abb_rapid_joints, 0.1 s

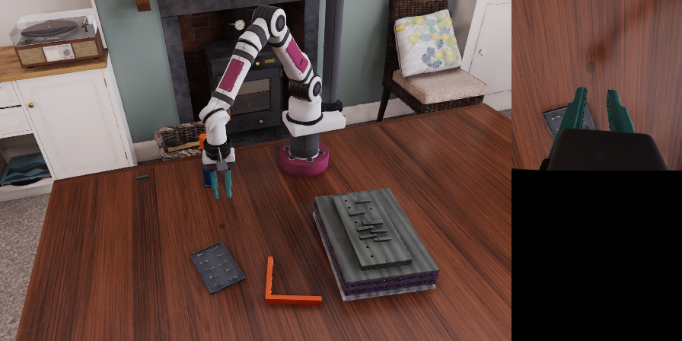R joints 52 30 101 -19 58 123, 241 -323 888, -5 -1 -100, 14 99 -2, 22. Camera 1127 -416 1604, -79 17 -59, 25 97 -5
MoveAbsJ [51.8,30.4,101.0,-19.0,58.3,123.1], vmax, fine, tool0;
g_MoveTo 22.1;

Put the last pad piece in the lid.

MoveAbsJ [58.8,32.4,98.6,-19.6,58.1,126.8], vmax, fine, tool0;
g_MoveTo 25.1;
